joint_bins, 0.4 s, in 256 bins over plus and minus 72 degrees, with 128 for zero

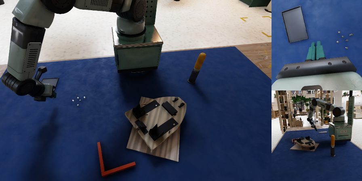R joints 46 63 -11 85 -13 53 -36, 221 -460 64, -46 5 -88, 12 99 -1, 6. Camera 740 -129 633, -65 12 -75, 16 99 2

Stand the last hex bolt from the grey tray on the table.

93 138 119 131 106 143 136 0
